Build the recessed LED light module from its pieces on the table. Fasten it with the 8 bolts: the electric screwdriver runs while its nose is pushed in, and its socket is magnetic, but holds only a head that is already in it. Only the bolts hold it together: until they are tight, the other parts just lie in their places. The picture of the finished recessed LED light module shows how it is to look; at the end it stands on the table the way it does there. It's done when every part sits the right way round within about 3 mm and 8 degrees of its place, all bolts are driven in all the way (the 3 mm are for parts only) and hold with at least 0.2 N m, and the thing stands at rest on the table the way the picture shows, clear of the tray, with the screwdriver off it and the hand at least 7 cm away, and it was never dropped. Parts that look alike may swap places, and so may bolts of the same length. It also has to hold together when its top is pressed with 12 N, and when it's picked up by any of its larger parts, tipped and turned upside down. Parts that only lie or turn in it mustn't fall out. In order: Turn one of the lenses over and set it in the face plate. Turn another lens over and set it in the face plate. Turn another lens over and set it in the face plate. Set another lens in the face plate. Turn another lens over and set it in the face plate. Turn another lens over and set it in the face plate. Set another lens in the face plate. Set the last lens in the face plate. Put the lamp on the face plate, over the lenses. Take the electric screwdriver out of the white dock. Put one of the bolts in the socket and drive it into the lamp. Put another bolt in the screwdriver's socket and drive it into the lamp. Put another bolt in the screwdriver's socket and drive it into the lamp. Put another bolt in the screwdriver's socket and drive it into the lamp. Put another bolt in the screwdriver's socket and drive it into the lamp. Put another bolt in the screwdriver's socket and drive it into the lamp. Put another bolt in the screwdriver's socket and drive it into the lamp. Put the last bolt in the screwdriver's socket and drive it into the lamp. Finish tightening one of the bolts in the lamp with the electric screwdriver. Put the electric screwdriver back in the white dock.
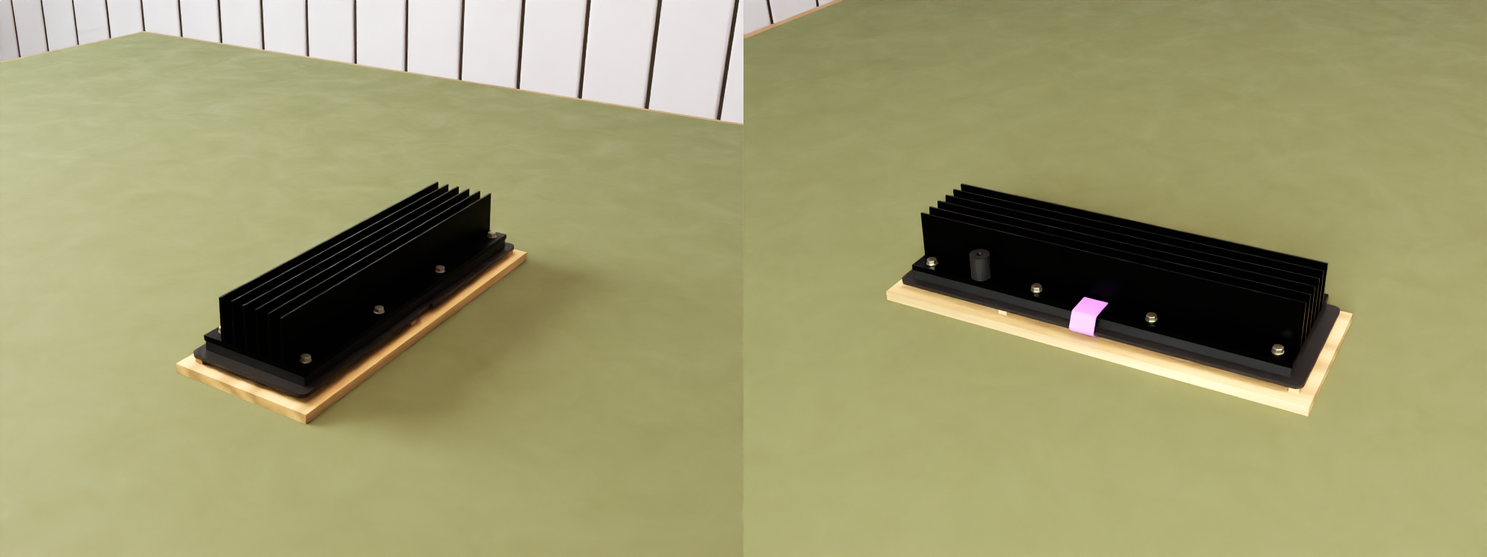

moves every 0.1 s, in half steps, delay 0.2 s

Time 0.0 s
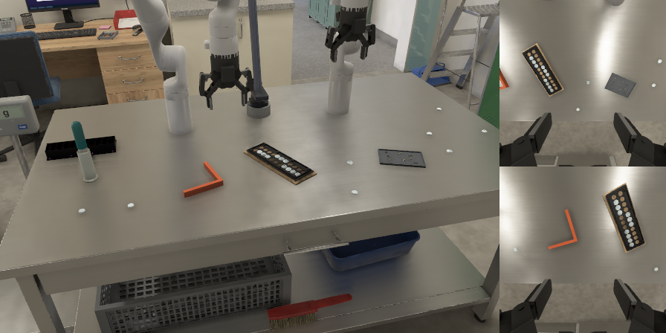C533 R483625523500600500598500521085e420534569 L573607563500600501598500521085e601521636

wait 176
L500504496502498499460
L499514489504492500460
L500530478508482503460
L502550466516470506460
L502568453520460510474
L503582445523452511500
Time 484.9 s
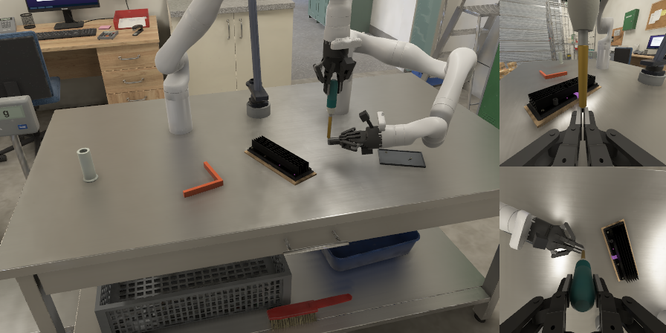C533 R562630561501600500405501470031e489544591 L566676561403516517517500599002e682630608

R501500502500464500500
R500498500500464500500 L500500500
R499498498500462500500
R500498500500462500500
R500498500500464500500
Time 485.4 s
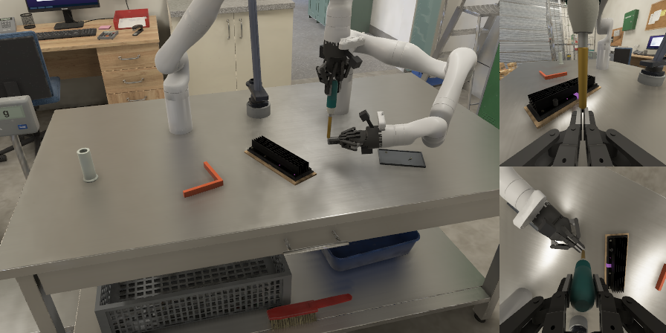C533 R563630561501600501419501441031e489545589 L566676561403516517517500599002e682630608

R500500500500464500500
R500500500500464500500
R500498500500464500500
R500498500500464500500
R499498498500464500500
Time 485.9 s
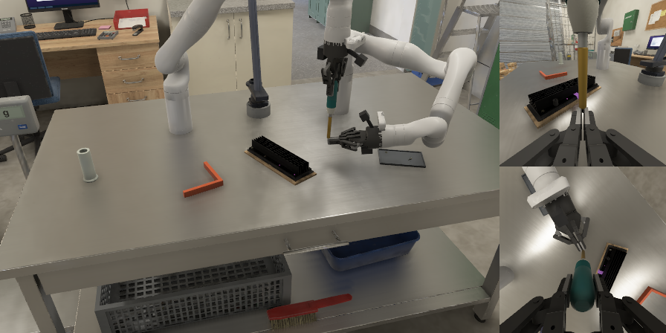C533 R563630561500600501444501417031e488545587 L566676561403516517517500599002e682631608

R500500500500464500500
R500500500500484500500
R500500500500514500500
R500500500500532500500
R500502500500536500500
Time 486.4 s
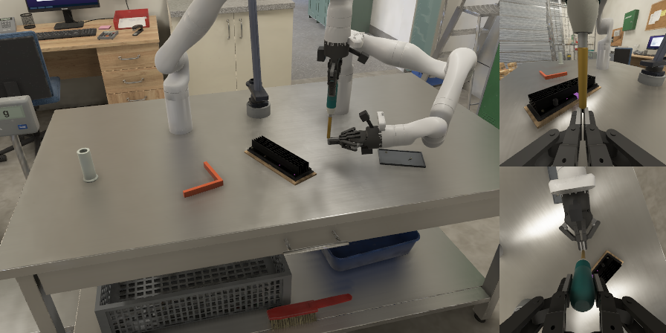C533 R563630561500600501469501405031e488546585 L566676561403516517517500599002e682631608

R500502500500532500500
R500502500500518500500
hold
hold
hold
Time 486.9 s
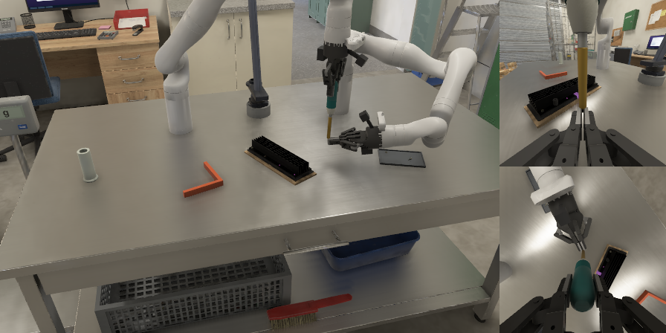C533 R563630561500600502446502416031e488545586 L566676561403516517517500599002e682631608

hold
hold
L500498500500500500512
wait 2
R499500498
R501492502
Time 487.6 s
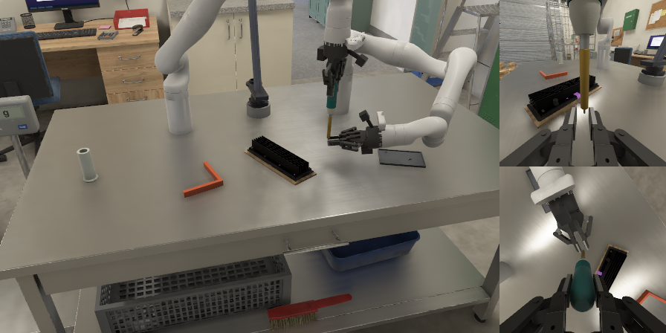C533 R563631561500600502446502416031e488546586 L566676561403516517517500599018e682630608

R501488502
R501484502 L500502500
R500484500
R501486497
R501492497
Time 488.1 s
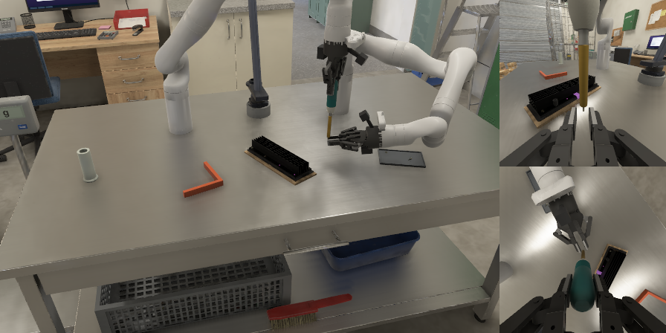C533 R563629561500600502446502416031e488545587 L566676561403516517517500599018e682630608

hold
hold
hold
hold
hold
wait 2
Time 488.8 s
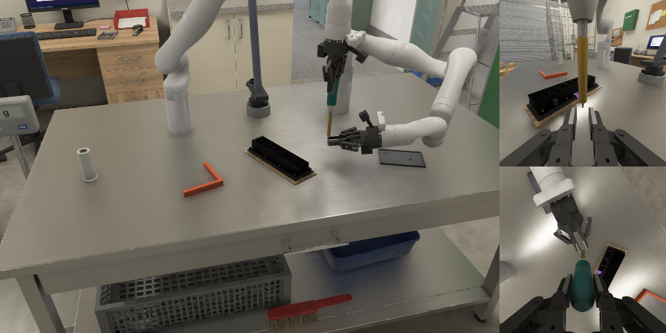C533 R563628561500600502446502416031e488545586 L566676561403516517517500599018e682630608

hold
hold
R496492502 L511498499
R491486500 L523498498500500496500
R472488491500504500500 L541500494497498479500
R448496478500506500500 L550502494494496463500
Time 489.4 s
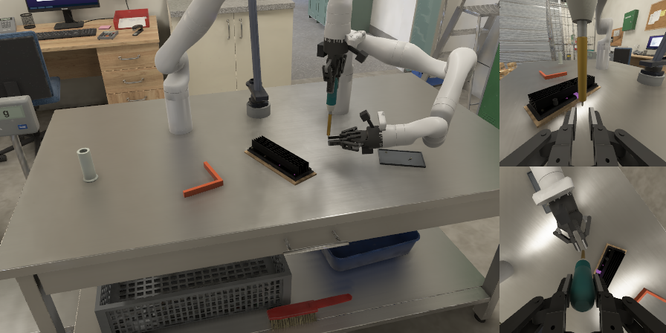C533 R562627561500600502446502416031e488545587 L567676561403516517517500599018e682630609

R425504469500508500500 L555504494491492449500
R415506465500508500500 L554506497493492439492
R411512467500508500500 L553504495493492435500
R413514466500508500500 L553504495493490435500
R417516469500508500500 L552504497494486436500
